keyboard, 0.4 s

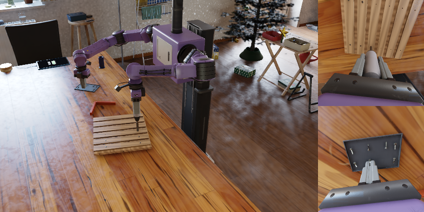R -507 961 1846, 0 100 0, 98 0 -21, 2. L -117 825 1332, -1 100 0, -12 0 99, 37. Base. Camera 987, 0 52 86, 100 0 0

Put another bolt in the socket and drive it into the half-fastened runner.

R> d5 r23 s9 k1 q5 j2 x2 L> a7 r28 w5 i1 e1 x9
